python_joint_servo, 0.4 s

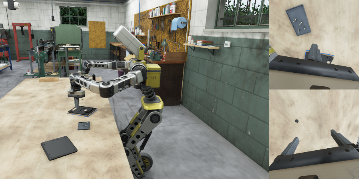R joints 74 50 -70 91 67 -76 -62, 575 -267 903, 43 6 -90, 88 18 43, 110. L joints 74 45 -72 91 79 -97 113, 489 239 874, 0 0 -100, 94 -35 0, 0. Torso joints 352. Base. Camera 171 1607 1395, -6 -96 -28, -100 6 2
right.servo_j([1.289, 0.878, -1.217, 1.586, 1.163, -1.319, -1.085])
right.gripper.move(0.110)
left.servo_j([1.298, 0.786, -1.255, 1.582, 1.375, -1.700, 1.971])
left.gripper.move(0.000)
torso.move(0.352)
base.move(0.000, 0.000, 0.000)

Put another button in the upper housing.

right.servo_j([1.386, 0.706, -1.306, 1.379, 1.331, -1.547, -1.098])
left.servo_j([1.299, 0.786, -1.254, 1.580, 1.377, -1.701, 1.970])
torso.move(0.351)
